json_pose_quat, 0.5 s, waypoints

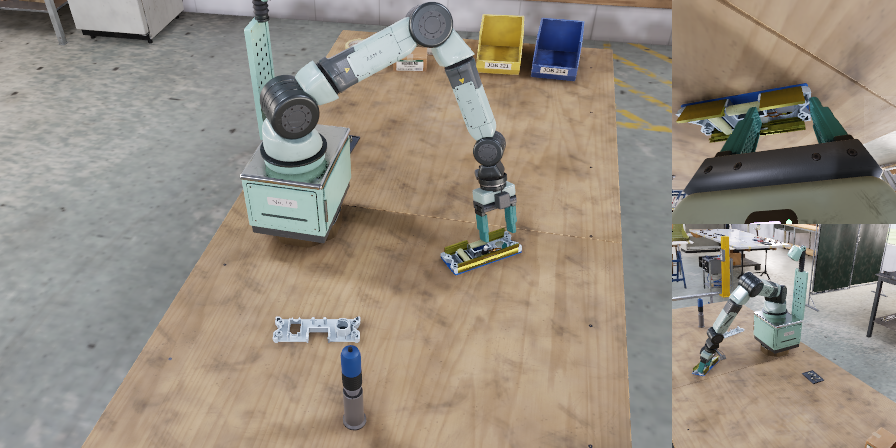R 504 33 37, 21 -26 -94, 78 63 0, 69. Camera 523 -1309 1183, -24 72 -65, 96 27 -5
{"arm": {"position": [0.504, 0.033, 0.037], "rotation": [0.152, 0.425, 0.889, -0.074], "gripper": 0.069}}

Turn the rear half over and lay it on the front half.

{"arm": {"position": [0.505, 0.034, 0.058]}}
